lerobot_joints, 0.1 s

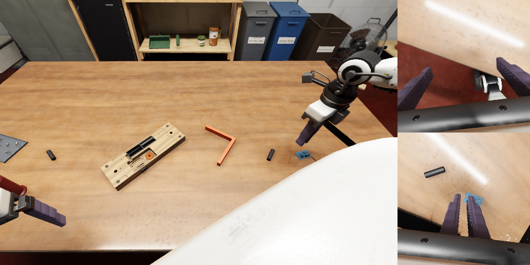R joints 73 107 -89 116 -92 73 8, 271 -516 85, 1 1 -100, 2 -100 -1, 14. L joints 84 61 -96 116 -97 82 56, 400 266 85, 0 0 -100, -1 -100 0, 128. Torso joints 344. Base. Head -30 50. Camera 136 -39 548, 56 -32 -77, -50 -87 0
{"right_j1.pos": 72.7, "right_j2.pos": 107.0, "right_j3.pos": -89.3, "right_j4.pos": 115.8, "right_j5.pos": -92.2, "right_j6.pos": 73.0, "right_j7.pos": 8.2, "right_grip.pos": 11, "left_j1.pos": 84.1, "left_j2.pos": 60.9, "left_j3.pos": -95.6, "left_j4.pos": 116.4, "left_j5.pos": -97.5, "left_j6.pos": 81.6, "left_j7.pos": 55.9, "left_grip.pos": 100, "t1.pos": 344.0, "forward.pos": 0.0, "left.pos": 0.0, "turn_left.pos": 0.0, "pan.pos": -30.0, "tilt.pos": 50.1}

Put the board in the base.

{"right_j1.pos": 75.4, "right_j2.pos": 108.9, "right_j3.pos": -95.5, "right_j4.pos": 112.4, "right_j5.pos": -92.9, "right_j6.pos": 70.5, "right_j7.pos": 9.3, "right_grip.pos": 11, "left_j1.pos": 83.5, "left_j2.pos": 60.7, "left_j3.pos": -96.0, "left_j4.pos": 116.1, "left_j5.pos": -98.1, "left_j6.pos": 80.9, "left_j7.pos": 55.9, "left_grip.pos": 100, "t1.pos": 349.8, "forward.pos": 0.0, "left.pos": 0.0, "turn_left.pos": 0.0, "pan.pos": -30.0, "tilt.pos": 50.1}
